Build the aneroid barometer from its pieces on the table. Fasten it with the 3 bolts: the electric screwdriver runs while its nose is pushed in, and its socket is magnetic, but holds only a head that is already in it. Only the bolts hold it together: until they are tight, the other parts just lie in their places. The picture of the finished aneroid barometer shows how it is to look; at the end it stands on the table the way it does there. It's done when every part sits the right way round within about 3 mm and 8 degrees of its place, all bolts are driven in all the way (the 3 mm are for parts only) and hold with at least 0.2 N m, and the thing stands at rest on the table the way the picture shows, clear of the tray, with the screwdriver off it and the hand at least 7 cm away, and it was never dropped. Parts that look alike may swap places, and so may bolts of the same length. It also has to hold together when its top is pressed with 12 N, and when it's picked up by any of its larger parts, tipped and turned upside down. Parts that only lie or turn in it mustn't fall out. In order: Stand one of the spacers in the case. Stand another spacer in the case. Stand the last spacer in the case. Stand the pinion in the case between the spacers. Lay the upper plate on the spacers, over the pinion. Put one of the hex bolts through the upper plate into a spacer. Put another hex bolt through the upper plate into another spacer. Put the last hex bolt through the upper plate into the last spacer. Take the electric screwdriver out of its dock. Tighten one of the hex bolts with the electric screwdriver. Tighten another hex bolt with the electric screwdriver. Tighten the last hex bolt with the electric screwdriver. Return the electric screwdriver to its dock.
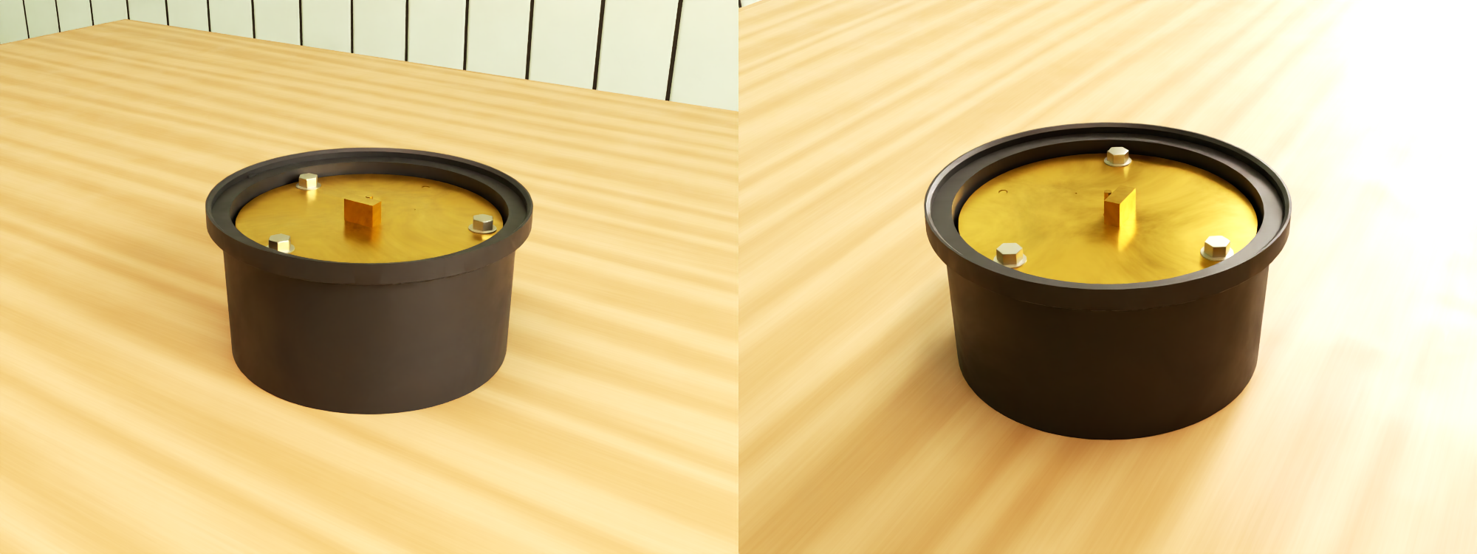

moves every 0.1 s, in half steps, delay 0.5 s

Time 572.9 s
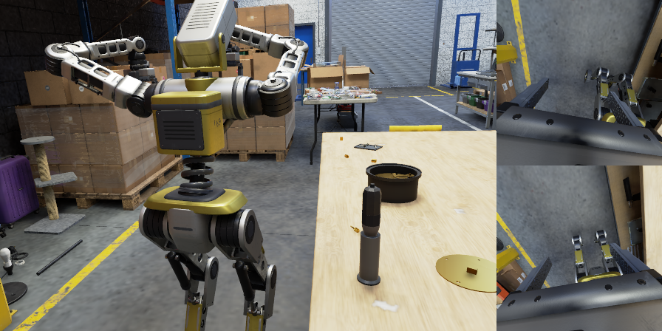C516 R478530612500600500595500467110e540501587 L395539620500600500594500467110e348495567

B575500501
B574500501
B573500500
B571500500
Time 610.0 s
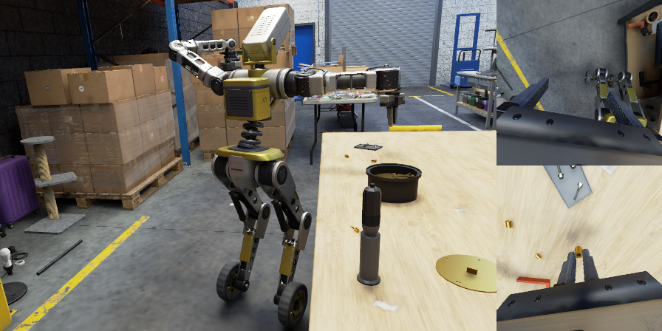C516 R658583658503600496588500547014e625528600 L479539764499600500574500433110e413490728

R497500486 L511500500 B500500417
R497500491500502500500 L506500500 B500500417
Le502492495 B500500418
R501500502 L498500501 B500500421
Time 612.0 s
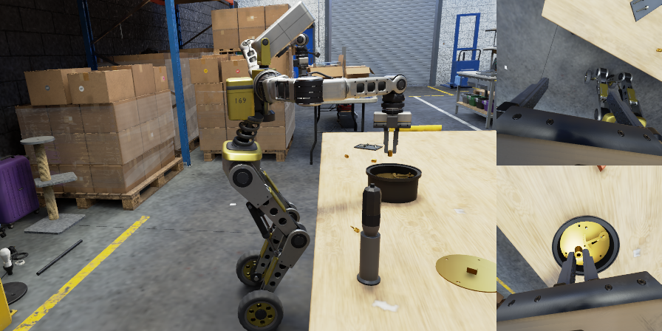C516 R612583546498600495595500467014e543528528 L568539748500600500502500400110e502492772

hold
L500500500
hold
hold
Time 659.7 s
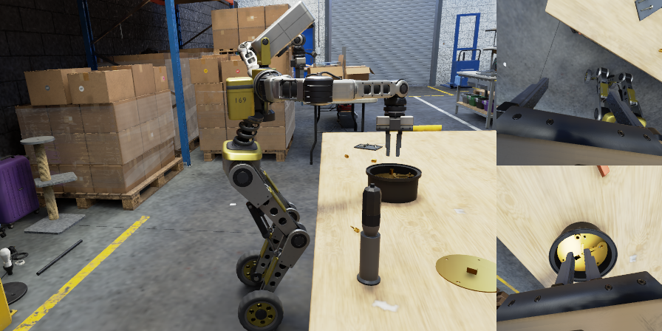C516 R615586549496599487596500471019e550528531 L566539750500600500504500400110e498495773

R505522599476464498500e575498564
R505522599476464498500
R505520600475464496500
R503522601476464494505
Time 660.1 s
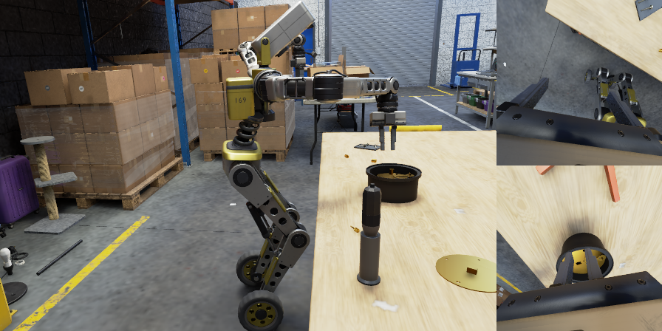C516 R616586565497596473599500490020e560527536 L566539750500600500504500400110e498495773

R503522601478464491500
R504522603478464491500
R505522605477462489500
R505524605478462487500e537514616
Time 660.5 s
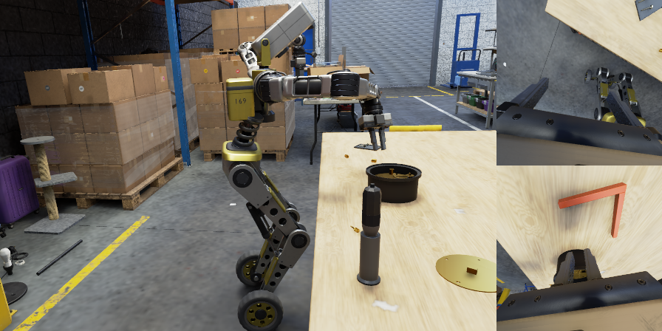C516 R617591586507590456599500517020e576527549 L566540750500600500504500400110e498495773

R506524602479462484500 Le501496502
R505524600481462484503
R512532583484468487500
R519546557488474490496
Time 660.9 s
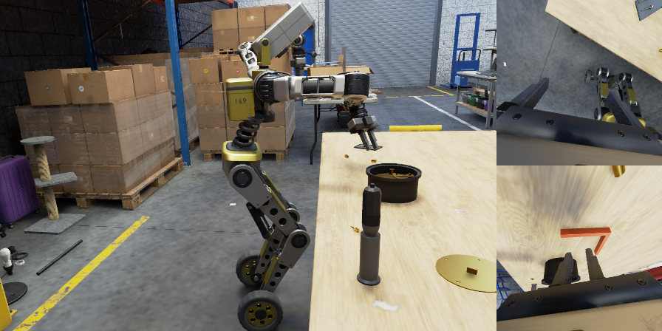C516 R617596607525580445591500542025e589530570 L566539750500600500504500400110e498495773

R522542524493484492500
R517532500
R511518494
hold
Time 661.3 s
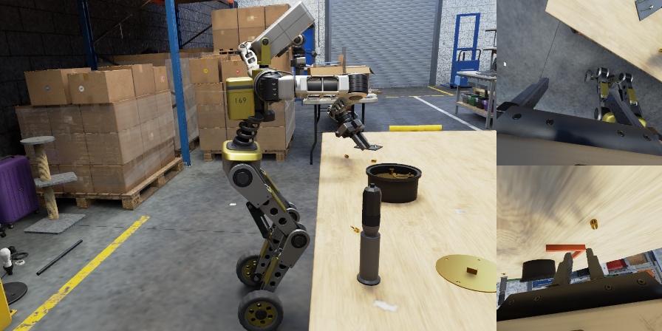C516 R619601629549567444576500566028e595533595 L566539750500600500504500400110e498494773

hold
hold
hold
hold
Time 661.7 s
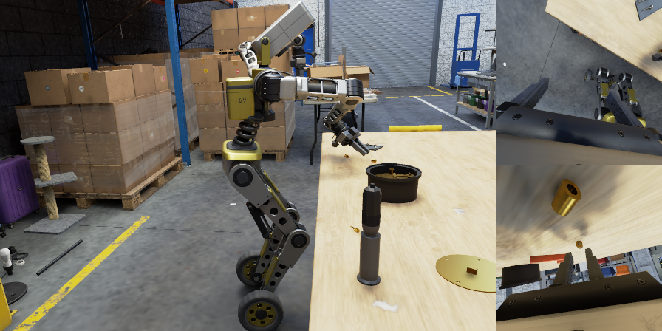C516 R622609636559560446567500574024e595539604 L566539750500600500504500400110e498495774

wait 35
R510508492
R526524478e499516479
R532530471
R520520480
hold
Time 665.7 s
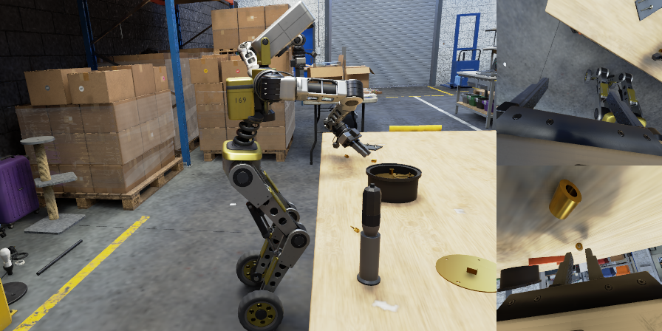C516 R623610636559560447567500574024e595539604 L566539750500600500504500400110e498495774

hold
R500500500
hold
hold
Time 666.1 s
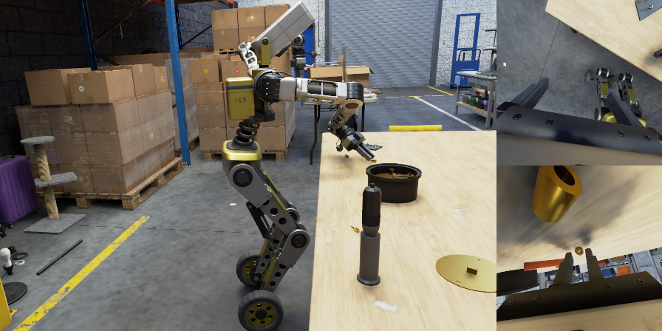C516 R627614632559560446567500574024e594542601 L566539750500600500504500400110e498495774

hold
R500500500500500500496
hold
R500500500500500500496
hold
R500500500500500500496
hold
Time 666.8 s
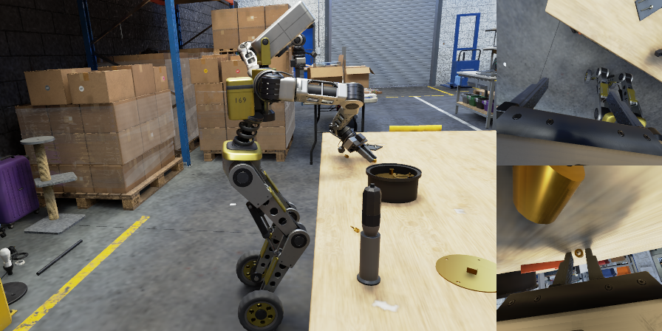C516 R628615631559560447567500574024e594542600 L566539750500600500504500400110e498495773

R500500500500500500496
hold
hold
hold
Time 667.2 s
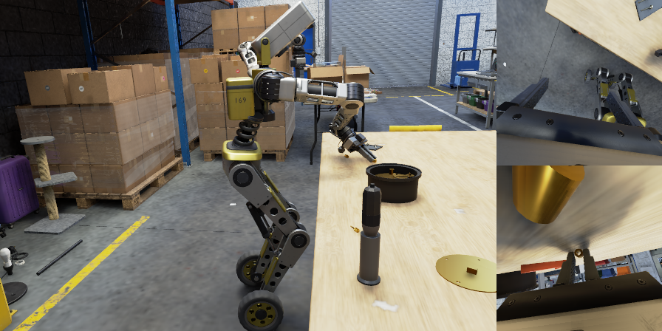C516 R628615631559560447567500574016e594542600 L566539750500600500504500400110e498495773

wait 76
R500492500
R500476500
R500456496501496504500
R499438485502492512500
R496432465501486525500
R493438447499476539500
R493450434495468544500
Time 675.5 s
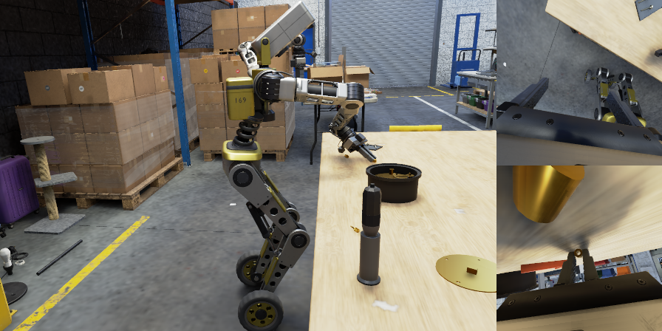C516 R628614631559560447567500574014e594541600 L566539750500600500504500400110e498495773

R491460431490464547500
R491466429487460545500
R493468428486458543500
R491472424486456542500
